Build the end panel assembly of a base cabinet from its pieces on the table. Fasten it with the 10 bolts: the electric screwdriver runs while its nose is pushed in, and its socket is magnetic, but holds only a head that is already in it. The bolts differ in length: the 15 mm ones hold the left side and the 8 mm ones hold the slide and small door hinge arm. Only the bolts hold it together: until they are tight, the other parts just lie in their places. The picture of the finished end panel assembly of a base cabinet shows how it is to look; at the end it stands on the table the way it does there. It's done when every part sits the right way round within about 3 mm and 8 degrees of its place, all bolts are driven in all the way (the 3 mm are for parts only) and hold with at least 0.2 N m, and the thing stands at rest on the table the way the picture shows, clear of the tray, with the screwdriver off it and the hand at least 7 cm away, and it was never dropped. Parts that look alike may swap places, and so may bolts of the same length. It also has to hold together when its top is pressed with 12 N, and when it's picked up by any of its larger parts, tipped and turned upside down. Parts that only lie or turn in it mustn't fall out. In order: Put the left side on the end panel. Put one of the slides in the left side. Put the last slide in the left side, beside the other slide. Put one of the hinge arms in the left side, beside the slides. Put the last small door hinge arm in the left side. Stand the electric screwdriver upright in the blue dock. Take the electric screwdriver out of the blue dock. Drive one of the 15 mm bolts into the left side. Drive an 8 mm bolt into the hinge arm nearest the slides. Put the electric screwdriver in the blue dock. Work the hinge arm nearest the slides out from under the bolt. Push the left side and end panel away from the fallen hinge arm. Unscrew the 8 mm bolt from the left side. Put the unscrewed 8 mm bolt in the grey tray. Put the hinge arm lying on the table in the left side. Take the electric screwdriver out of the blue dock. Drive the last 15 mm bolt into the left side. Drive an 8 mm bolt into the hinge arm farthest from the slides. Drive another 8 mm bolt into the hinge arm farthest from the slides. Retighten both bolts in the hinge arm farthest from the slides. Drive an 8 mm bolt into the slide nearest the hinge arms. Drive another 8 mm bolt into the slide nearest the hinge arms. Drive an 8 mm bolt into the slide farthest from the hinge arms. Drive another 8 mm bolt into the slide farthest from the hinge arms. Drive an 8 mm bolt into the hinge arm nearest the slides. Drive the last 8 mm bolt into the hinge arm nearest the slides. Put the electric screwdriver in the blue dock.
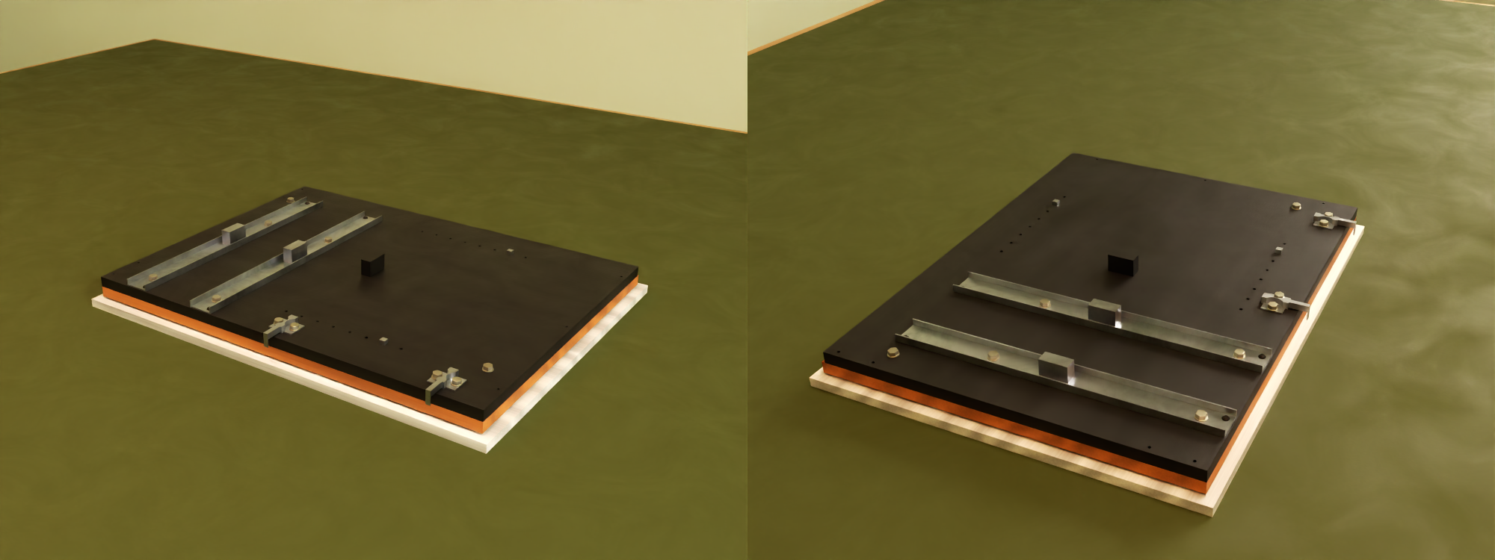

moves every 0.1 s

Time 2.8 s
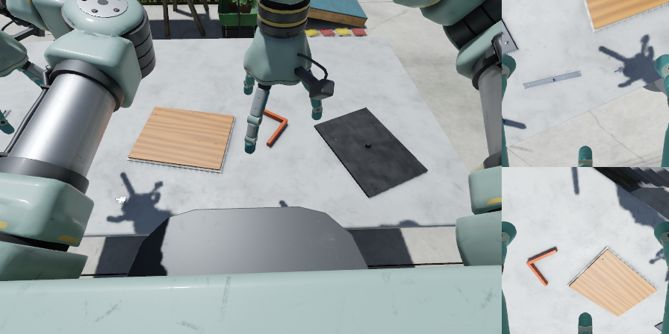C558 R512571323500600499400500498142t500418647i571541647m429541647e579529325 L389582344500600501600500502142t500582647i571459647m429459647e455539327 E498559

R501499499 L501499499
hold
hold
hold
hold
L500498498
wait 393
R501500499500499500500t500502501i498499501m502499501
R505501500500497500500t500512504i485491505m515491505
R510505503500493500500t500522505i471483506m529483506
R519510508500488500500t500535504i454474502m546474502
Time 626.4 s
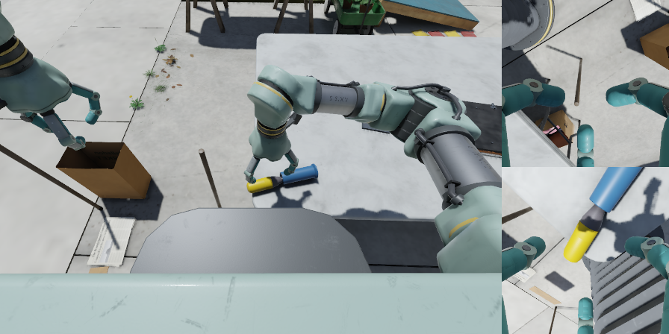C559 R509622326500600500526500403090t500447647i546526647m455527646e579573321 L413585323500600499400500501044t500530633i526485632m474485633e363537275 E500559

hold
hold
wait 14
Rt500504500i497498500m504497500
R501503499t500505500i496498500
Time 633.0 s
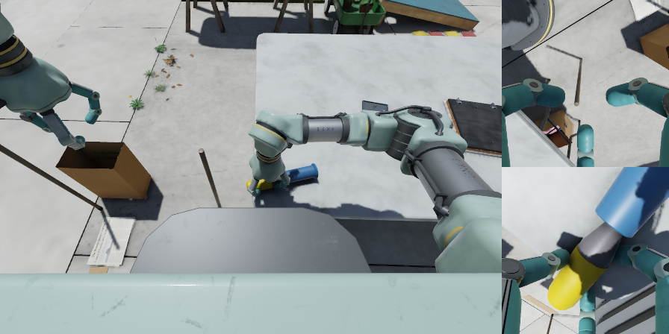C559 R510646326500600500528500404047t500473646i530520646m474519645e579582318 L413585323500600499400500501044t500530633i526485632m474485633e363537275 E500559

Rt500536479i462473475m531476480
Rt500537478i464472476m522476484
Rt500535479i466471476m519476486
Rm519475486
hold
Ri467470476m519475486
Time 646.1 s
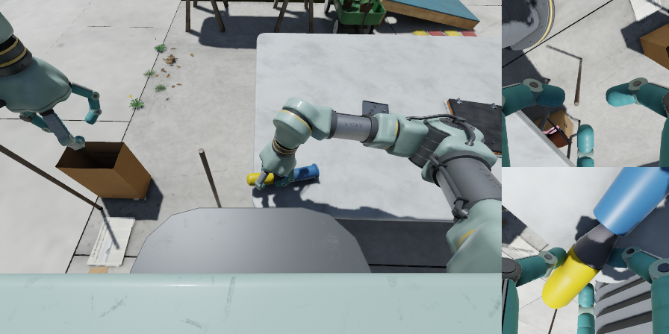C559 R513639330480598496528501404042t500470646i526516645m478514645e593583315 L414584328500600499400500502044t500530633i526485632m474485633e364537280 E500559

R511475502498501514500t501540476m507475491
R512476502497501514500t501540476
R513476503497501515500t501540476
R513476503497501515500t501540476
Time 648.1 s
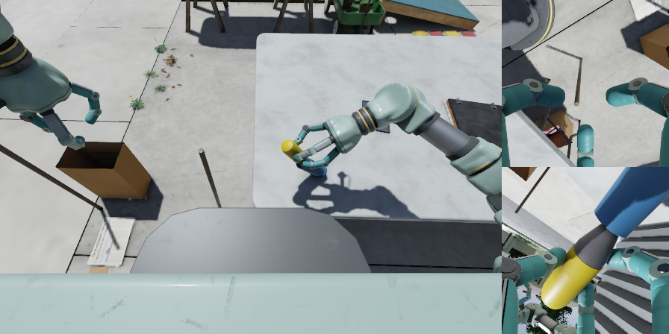C559 R531616331419557483525507403042t500470646i525517645m478514644e621587284 L412585323500600499400500501044t500530633i526485632m474485633e362537275 E500559

R522491505498501514500t501540476
R521492505498501514500t501540476
R522493505497500514500t501540476i475469479
R522493505497500514500t501540476m507476491
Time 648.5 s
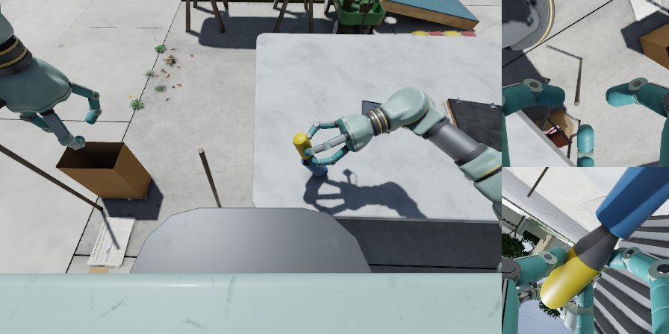C559 R536613333412543483523508403042t500470646i525517645m477513644e623589280 L412585323500600499400500501044t500530633i526485632m474485633e362537275 E500559

R522494505497500514500t501540476
R521494505498500514500t501540476
R521495504498500514500t501540476
R521496503498500514500t501540476
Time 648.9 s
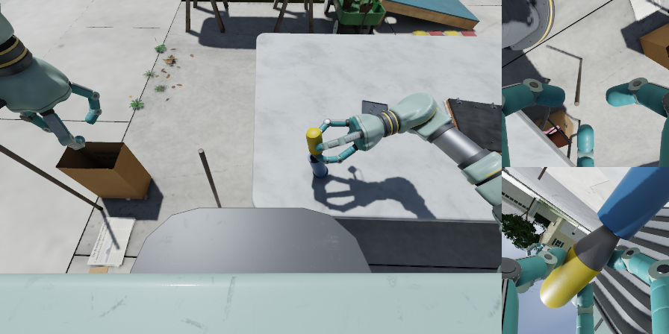C559 R542612334407531482522508403042t500470646i524517645m477513645e623590279 L412585323500600499400500501044t500530633i526485632m474485633e362537275 E500559

R521497503497500514500t501540476
R520498503497500514500t501540476
R518499502497500515500t501540476i478469481m509476491
R517499502497500515500t501541476
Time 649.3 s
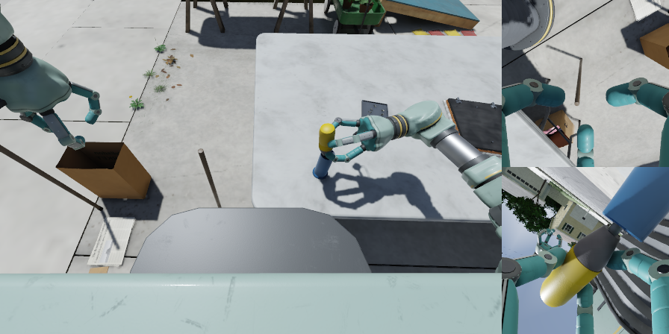C559 R549611336403515481520509402042t500470646i524517644m476513645e622592278 L412584323499600499400499501044t500530633i526485632m474485633e362537275 E500559

R515500502497500514500t501541476
R513500501497500513500t501541476
R511500501498500510500t501541476
R510500501499500508500t501541476
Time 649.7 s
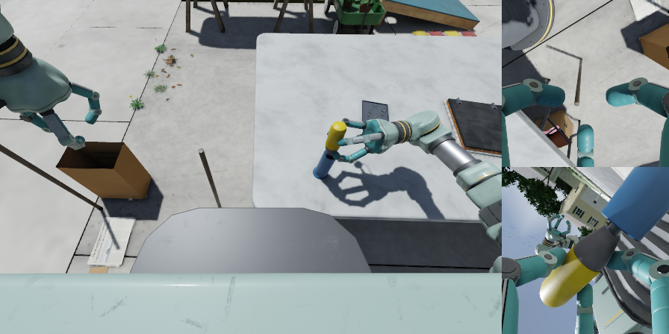C559 R554611337402503481519509402042t500470646i523518644m476513645e620595279 L412585323500600499400500501044t500530633i526485632m474485633e362537275 E500559

Rt501541475m509477490
Rt501541475
Rt501541475
Rt501541475
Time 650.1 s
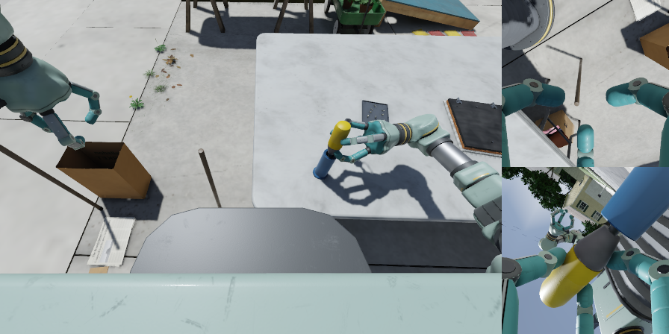C559 R556611337402497481518509402042t500470646i523518644m476513645e619595279 L412584323500600499400500501044t500530633i526485632m474485633e362537275 E500559

Rt501541475
Rt501541475
Rt501541475
Rt501541475
Rt501541475
Rt501541475
Rt501541475
Rt501541475
Rt501541475
Rt501541475
Rt501541475
Rt501541475
Rt501541475
Rt501541475i479468482
Rt501541475
Rt501541475
Rt501541475
Rt501541475
Rt501541475
Rt501541475m510476490
Rt501541475
Rt501541475
Rt501541475
Rt501541475
Rt501541475
Rt501541475
Rt501541475
Rt501541475
Rt501541475
Rt501541475
Rt501541475
Rt501541475
Rt501541475
Rt501541475
Rt501541475i479468482
Rt501541475
Rt501541475
Rt501541475
Rt501541475
Rt501541475
Rt501541475
Rt501541475
Rt501541475i480468482
Rt501541475
Rt501541475
Rt501541475
Rt501541475
Rt501541475
Rt501541475
Rt501541475
Rt501541475
Rt501541475
Rt501541475
Rt501541475
Rt501541475
R500498499501500501500t501541475
R500499499502500501500t501541475
R500499498504500501500t501541475
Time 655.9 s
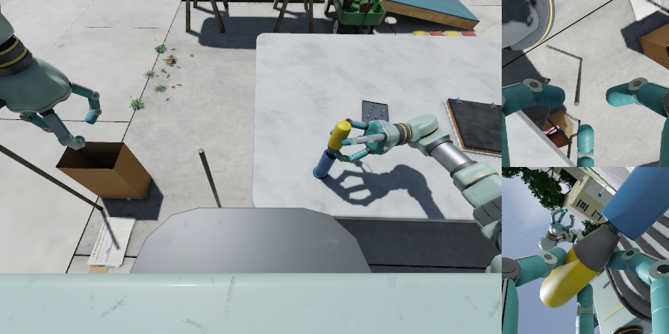C559 R556611337402497481518510402042t500470646i524518645m476513645e619595280 L412584323500600499400500501044t500530633i526485632m474485633e362537275 E500559

R500499498504500501500t501541475m511476490
R500499498505500501500t501541475
R500500498t501541475
R500501498503500501500t501541475
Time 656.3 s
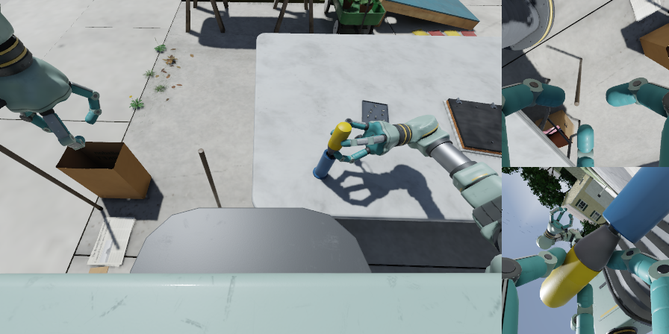C559 R556612337402497481518515403042t500470646i524518645m476513645e619596280 L412584323500600499400500501044t500530633i526485632m474485633e362537275 E500559

R500502498
R500503499
R500504499i480468483
R500504499
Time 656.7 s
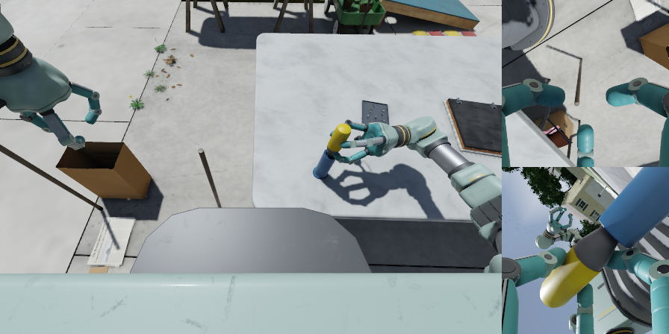C559 R556613337402496481518516403042t500470646i524518645m476513645e618596280 L412584323500600499400500501044t500530633i526485632m474485633e362537275 E500559

R500504499
R500504499
R500505499
R500505499
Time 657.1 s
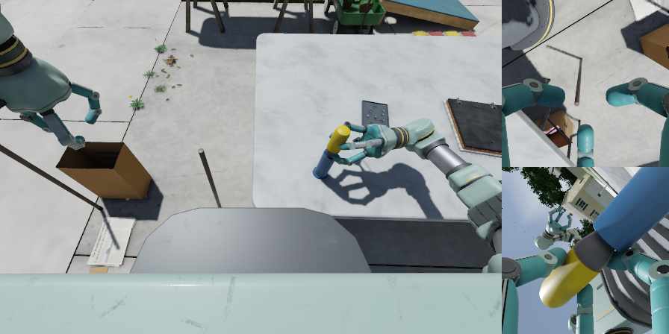C559 R556615337402496481518516403042t500470646i523518645m476513645e617597280 L412584323500600499400500501044t500530633i526485632m474485633e362537275 E500559

R500498499
hold
R500495500
hold
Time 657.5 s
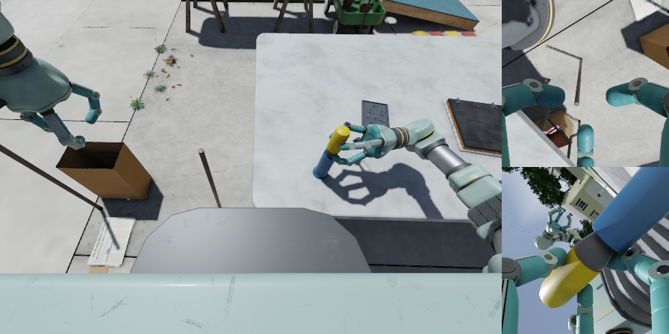C559 R556615337402496481518515403042t500470646i523518645m476513645e617597280 L412585323500600499400500501044t500530633i526485632m474485633e362537275 E500559

hold
hold
hold
Ri481468483
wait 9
Ri482468483m512476489
hold
hold
hold
hold
hold
hold
hold
Rt500541474
hold
hold
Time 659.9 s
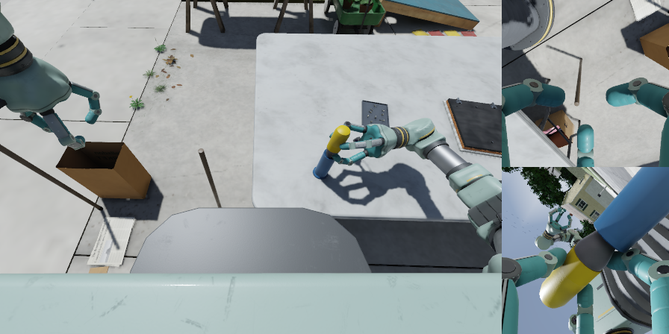C559 R556615337402496481518515403042t500470646i523518645m476513645e617597280 L412584323500600499400500501044t500530633i526485632m474485633e362537275 E500559

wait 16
Rm513476489
hold
hold
hold
hold
hold
hold
hold
hold
hold
hold
Ri483468484
hold
hold
hold
R500499499
R500500499
hold
hold
R500500499
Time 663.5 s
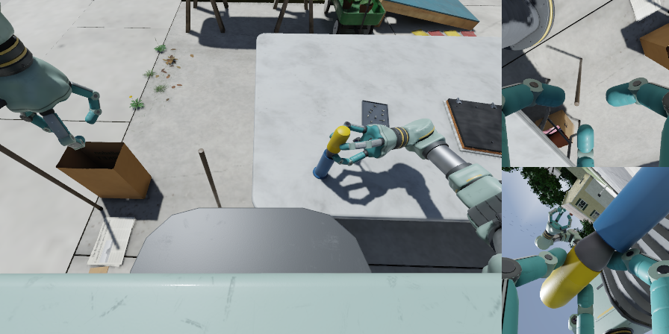C559 R556615337402496481518516403041t500471646i523518645m476514645e617597280 L412584323500600499400500501044t500530633i526485632m474485633e362537275 E500559

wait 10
Rt500539477i482470484m514478489
Rt500521491i491484494m508491496
Rt500499500i500500501m500500501
Rt500498500i501500500m498500500
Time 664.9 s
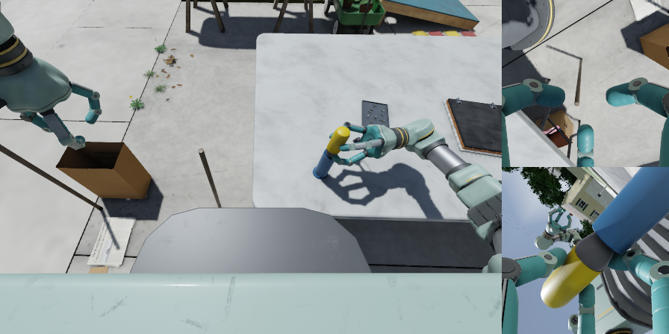C559 R556615337402496481518516403044t500469646i524520645m476516645e617597280 L412585323500600499400500501044t500530633i526485632m474485633e362537275 E500559

Rt500497500i502500500m497500500
R499499499t500497500i503500500m496500500
hold
Ri503499500
Rt500501500i502498500m500500499
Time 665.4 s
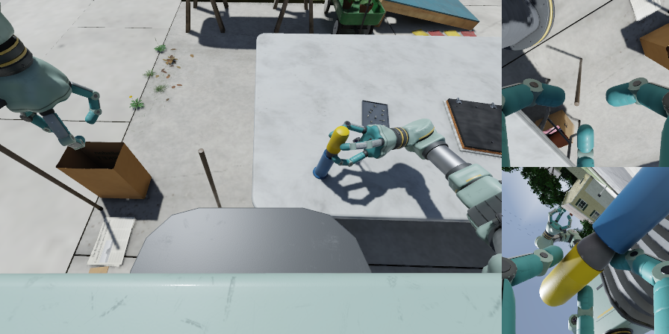C559 R556615337402496481518516403050t500466646i526522645m473516645e617597280 L412584323500600499400500501044t500530633i526485632m474485633e362537275 E500559

R500499499t500491500i512502500m491505500
R500498499t500494500i511500501m494504501
R500496499t500491500i516503501m490506501
R500494498t500492500i518503501m492505501
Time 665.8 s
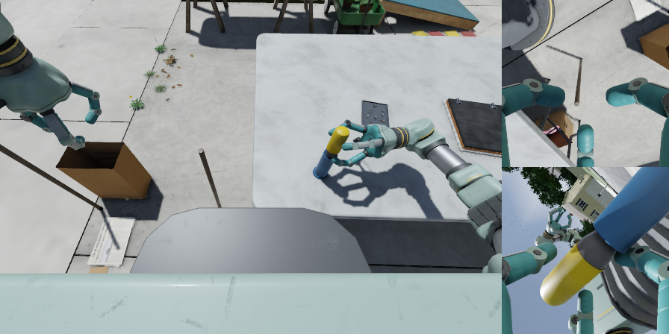C559 R556614337402496481518515403066t500458646i533524646m465520646e617597280 L412584323500600499400500501044t500530633i526485632m474485633e362537275 E500559

R500492498t500492500i521504500m491505500
R500491497t500491501i521503500m492504501
R501490497t500494500i517501498m493504500
R502490497t500487500i519505497m488507500
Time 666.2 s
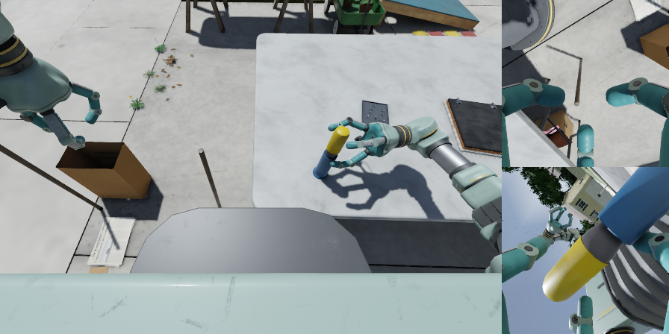C559 R556612337402496481518515403094t500448647i555529645m456525647e619596279 L412585323500600499400500501044t500530633i526485632m474485633e362537275 E500559

R507490499t500488500i517506498m489507500
R513491501i510505499
R522492504i494500502
R529493505i488498503
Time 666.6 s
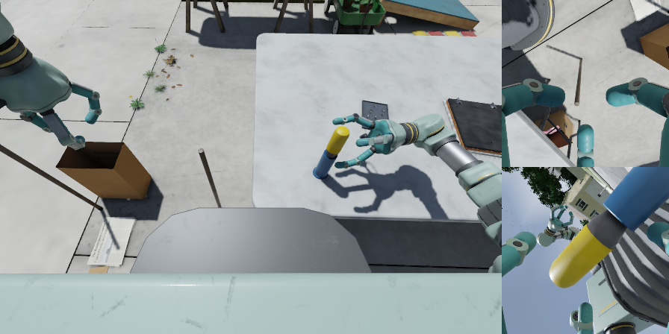C559 R560610337402496481518516403117t500438647i567534644m446531647e620594279 L412585323500600499400500501044t500530633i526485632m474485633e362537275 E500559

R535495507i488498502
R538495508
R537492508
R533486508
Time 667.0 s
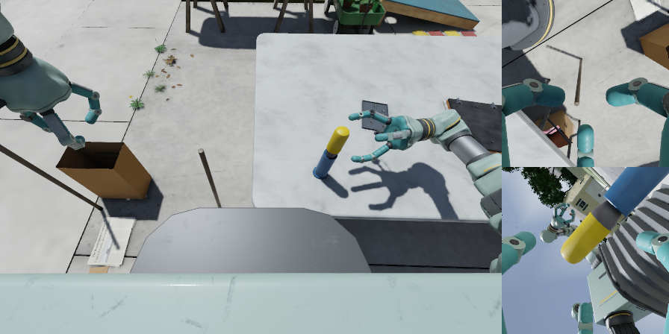C559 R570609340402496481518516403110t500437647i555532646m446532647e620590283 L412584323500600499400500501044t500530633i526485632m474485633e362537275 E500559

R525475505
R516463503
R508453500501500499500
R502448498t500498500i499499501
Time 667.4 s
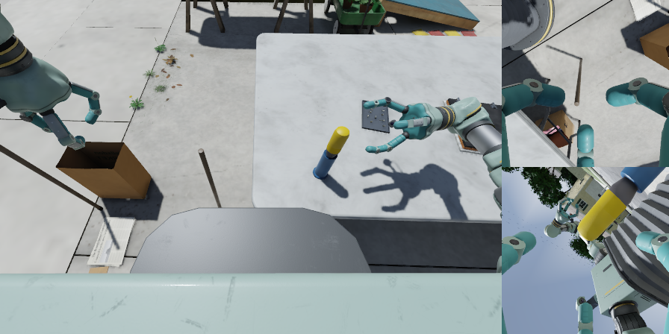C559 R577598341402497481518516403110t500437647i555532646m446532647e622585285 L412584323500600499400500501044t500530633i526485632m474485633e362537275 E500559

R498453497504500496500t500499500i496497501m503498500
R495462498508500492500t500507501i487492501m512493501
R492474498513499487500t500515500i479488499m520488499
R489483498517498483500t500501500i502501500m498501500
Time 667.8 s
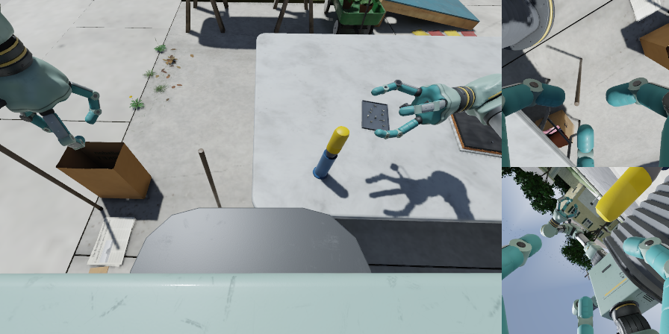C559 R576588341402507481520522405083t500446647i541523647m459524647e626580282 L412584323500600499400500501044t500530633i526485632m474485633e362537275 E500559

R488490497519498481500t500496499i509505499
R487493497520497480500t500495500i507504500m493504500
R487495497520496479500t500497499i506503499m494503499
R486495497520495479500t500501500i501501500m499501500
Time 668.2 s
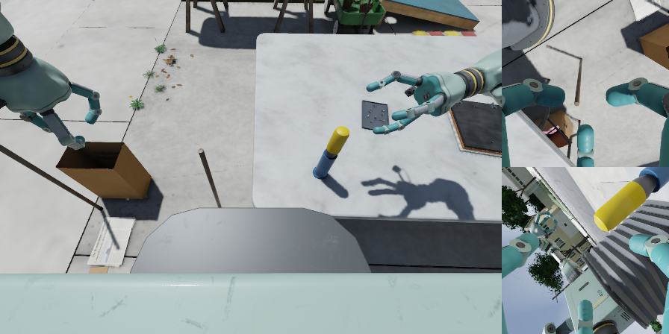C559 R572587340407531481530536412102t500440647i550529647m450529647e629574281 L412584323500600499400500501044t500530633i526485632m474485633e362537275 E500559

R486495497520494479500t500499500i503502500m497502500
R486495497519493479500t500501500i500501500m499500500
R487495497519492479500t500499500i501501500m499500500
R487495497518491478500t500501500
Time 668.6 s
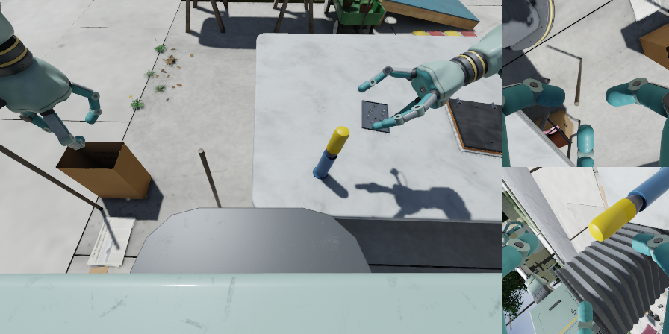C559 R568587340418554483545544423104t500440647i552530647m448530647e630569281 L412584323500600499400500501044t500530633i526485632m474485633e362537275 E500559

R487494496518490478500
R486495497517489478500
R486495497516489478500t500503500i497498500m503498500
R486496498516488478500t500507500i492495500m508495500
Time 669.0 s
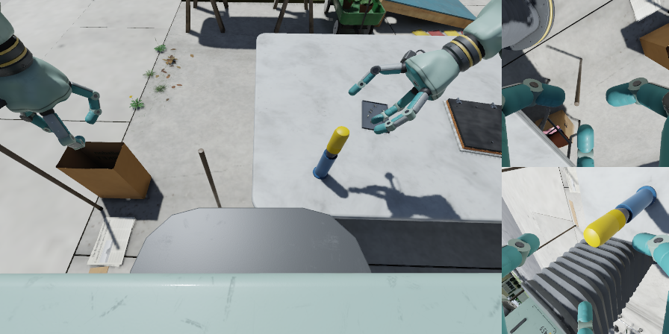C559 R564586339434574486563544437102t500442647i551530647m449529647e630564284 L412584323500600499400500501044t500530633i526485632m474485633e362537275 E500559

R486495498515487478500t500511500i486492500m514492500
R486495498514486478500t500498500i501500500m499501500
R486495497513486477500
R486496497512486477500t500496500i505503500m495503500
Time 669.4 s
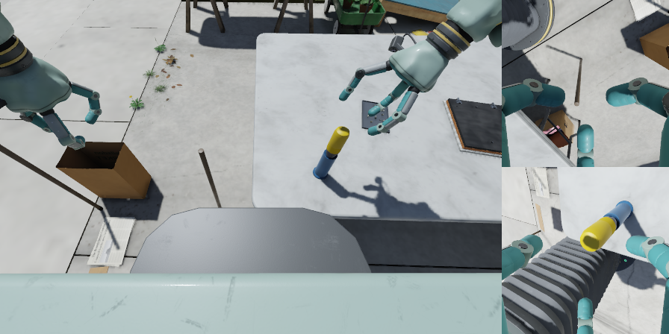C559 R561586339455589490581535453097t500443647i548528647m451528647e627558290 L412585323500600499400500501044t500530633i526485632m474485633e362537275 E500559

R486496496511485477500t500498499i504502499m497502499
R486496497510485477500t500499500
R486496497509484477500
R486497497508484477500
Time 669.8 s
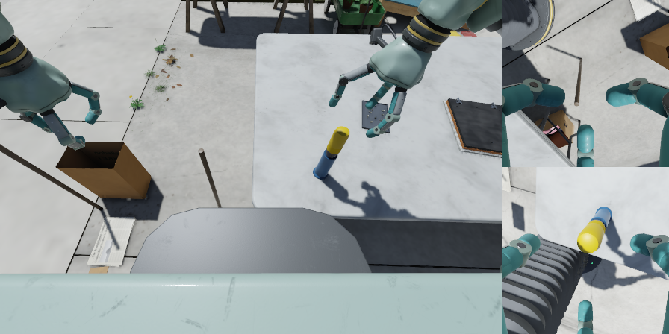C559 R557585338479598495594518470100t500441647i551529646m450529646e622551297 L412585323500600499400500501044t500530633i526485632m474485633e362537275 E500559

R487500497507486479500
R489504497506488482500
R492507498504491487500
R496509498
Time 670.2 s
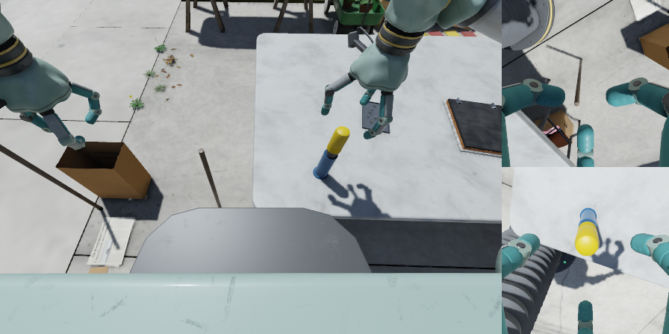C559 R555587338498600499598502483101t500441647i551529646m450529646e616545304 L413585323500600499400500501044t500530633i526485632m474485633e362537275 E500559

R498508498
hold
hold
hold
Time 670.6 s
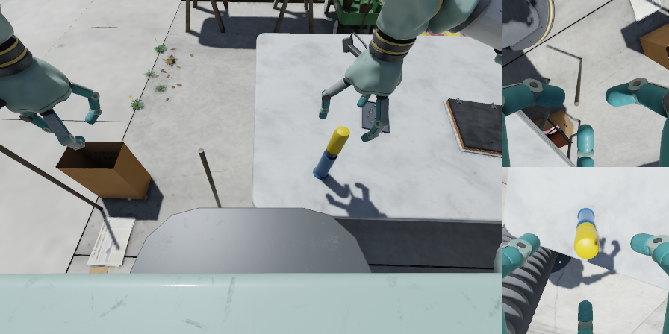C559 R554589338500600499599500484101t500441647i551529646m450529646e615545305 L412585323500600499400500501044t500530633i526485632m474485633e362537275 E500559

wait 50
Rt500498500i501501501m498501501
Rt500492502i507504502m492505502
Rt500485501i514509501m485509501
Rt500481500i517510500m483510500
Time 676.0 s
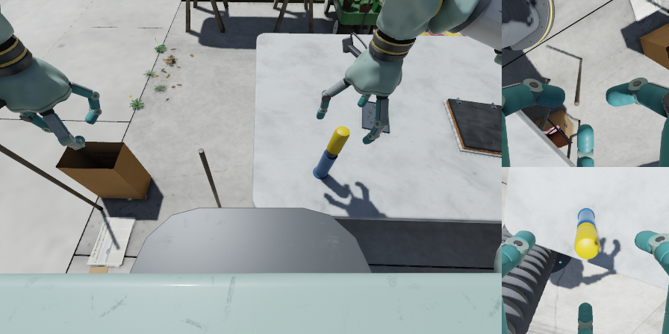C559 R554589338500600499599500484117t500433648i557533648m442533648e615545305 L412585323500600499400500501044t500530633i526485632m474485633e362537275 E500559

Rt500488499i514508499m487508499
Rt500491499
Rt500496499
hold
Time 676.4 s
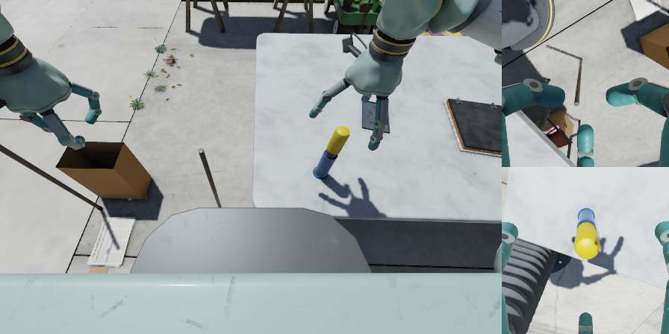C559 R554589338500600499599500484142t500419647i571541647m429541647e615545305 L412585323500600499400500501044t500530633i526485632m474485633e362537275 E500559

hold
hold
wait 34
R501501499500499500500t500509500i492496500m507495500
R502504499500496500500t500512500i489494500m510494500
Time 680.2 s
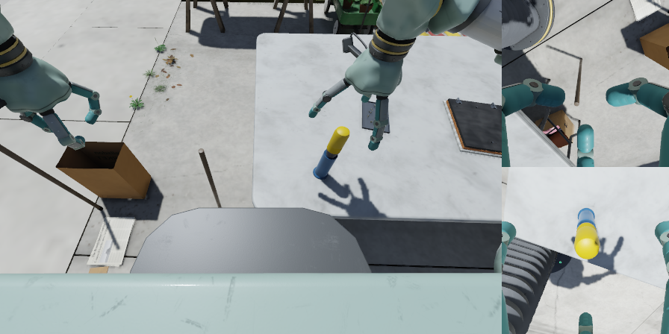C559 R554589338500600499599500484142t500420647i570540647m431541647e615545305 L412585323500600499400500501044t500530633i526485632m474485633e362537275 E500559

R502511500500491500500t500512499
R502520500499485500500t500509500i492495499m508495499
R502528501499481500500t500506500i491495499m509495499
R501534501499480500500t500505500i491494499m509495499
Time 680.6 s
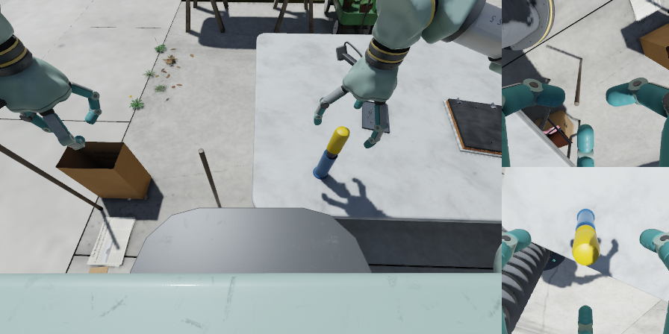C559 R555594338500600499600500497116t500433647i557533647m443533647e615547305 L412585323500600499400500501044t500530633i526485632m474485633e362537275 E500559

R501536501500483500500t500505500i490494500m510494500
R501537500500488501500t500506500i489494500m511494500
R501536499t500507500i490495500m510494500
R501536498t500508500i495497500m504497500e500526498
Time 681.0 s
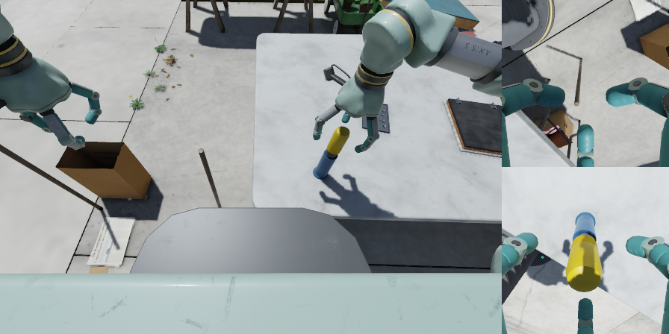C559 R555604338500600498599500511096t500439647i547527646m453527647e616553304 L412585323500600499400500501044t500530633i526485632m474485633e362537275 E500559

R500536498500499500500t500508500i497498500m504498500
R500536498t500508500m502499500
R500531498t500501500i494496500m507496500
R500524498t500513499i478487496m522487496
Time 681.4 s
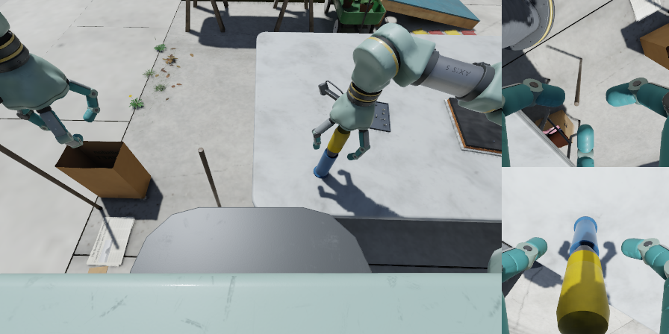C559 R555613338500600498599501513083t500449647i542524646m458524646e615559303 L412583323500600499400500500044t500530633i526485632m474485633e362536275 E500559

R500516498t500526495i465480488m535480488
Rt500502500i505503501m495503501
Rm483510503
Ri525515505m475514505
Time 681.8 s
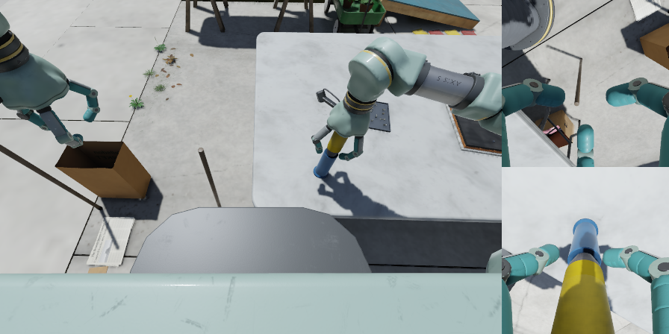C559 R554619338500600498599501512061t500458646i531518646m469518646e615561303 L412583323500600499400500501044t500530633i526485632m474485633e362536275 E500559

Ri511507501m488507501
R501499499i503502500m497502500
hold
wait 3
R501500499
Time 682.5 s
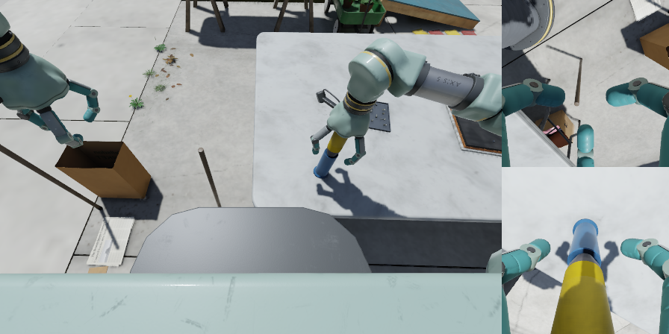C559 R555619338500600498599501512081t500452647i542524647m458524647e616561303 L412583323500600499400500501044t500530633i526485632m474485633e362536275 E500559

R501502499
R501503498
R501504498
R501503498
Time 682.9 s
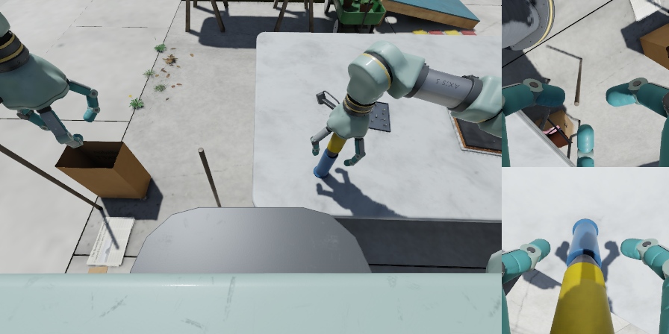C559 R555620338500600498599501512081t500452647i542524647m458524647e616562303 L412583323500600499400500501044t500530633i526485632m474485633e362536275 E500559

R501503499
R501502499
R501502499
R501502499
R501503499
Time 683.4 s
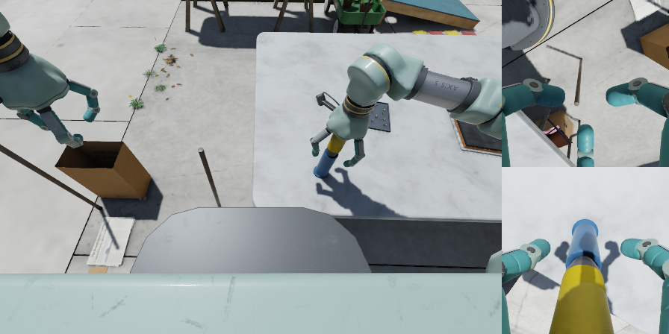C559 R555621338500600498599501512081t500452647i542524647m458524647e616562302 L412583323500600499400500501044t500530633i526485632m474485633e362536275 E500559

R501504499
R501499499
hold
hold
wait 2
